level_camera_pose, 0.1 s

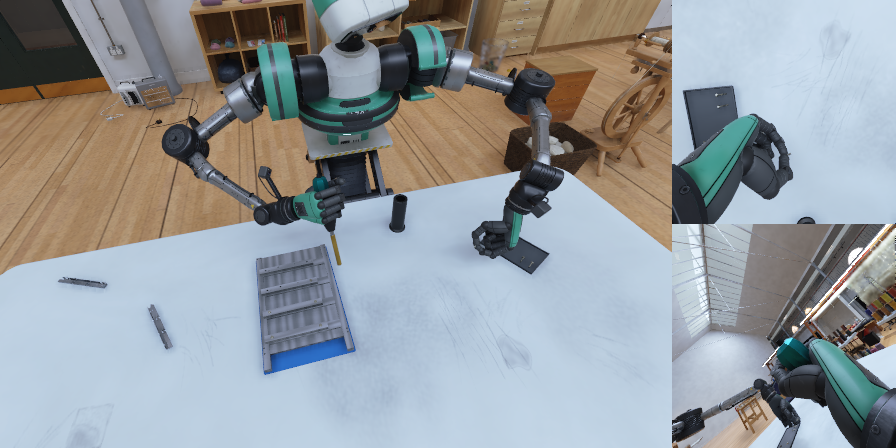R 7 451 563, 94 -11 32, 23 -50 -83, 0, tips 36 65 102, 20 36 71, 6 34 70, -9 29 67, -21 28 66. L 314 624 523, -80 60 11, -53 -77 35, 0, tips 17 -39 106, 20 -52 108, 7 -44 67, -10 -42 59, -22 -41 54. Base. Camera 694, -4 71 70, 100 5 0
R502613391594489532523450417000t500500500i500500500m500500500r500500500l500500500 L579656381420560511447423535000t500500500i500500500m500500500r500500500l500500500 B500500500

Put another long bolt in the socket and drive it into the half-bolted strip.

R504613395593490536525443422000t498506496i502509483m500511485r499511484l499511481 L574655380412548507455415526000t500498499i500503498m500500499r500500499
